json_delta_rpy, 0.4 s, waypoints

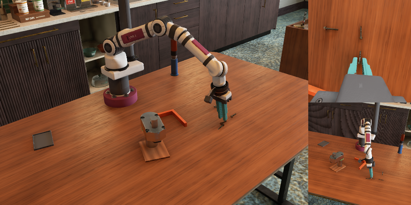R 496 203 37, -2 22 -98, 100 5 -1, 13. Camera 1208 -676 737, -70 52 -49, 61 79 -5

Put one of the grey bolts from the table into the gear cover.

{"arm": {"position": {"x": 1.1, "y": 2.8, "z": -21.5}, "rotation": {"roll": 0.0, "pitch": -0.1, "yaw": 0.0}}}
